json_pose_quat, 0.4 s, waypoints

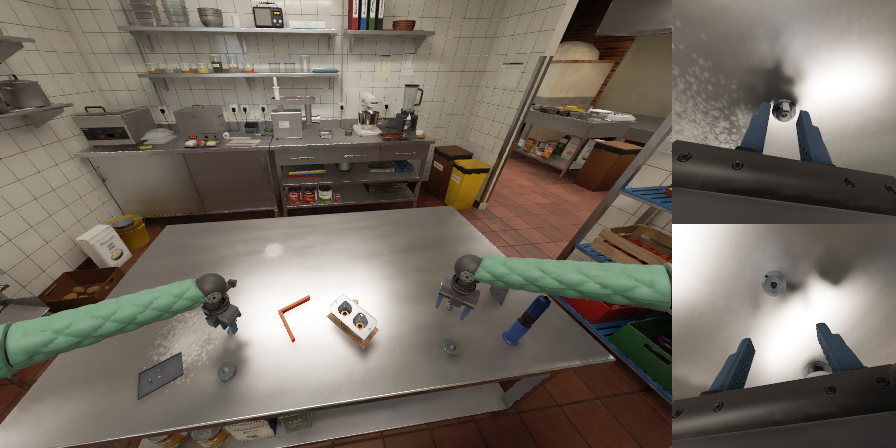R 567 -476 821, 0 0 -100, -64 -77 0, 72. L 615 297 794, 0 0 -100, -49 -87 0, 31. Camera 148 -13 1533, 81 -10 -58, -13 -99 0
{"right": {"position": [0.567, -0.476, 0.821], "rotation": [0.002, -0.940, 0.342, 0.002], "gripper": 0.072}, "left": {"position": [0.615, 0.297, 0.794], "rotation": [0.001, -0.967, 0.254, -0.001], "gripper": 0.031}}

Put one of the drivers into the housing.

{"left": {"position": [0.615, 0.297, 0.793], "rotation": [0.001, -0.967, 0.254, -0.002]}}
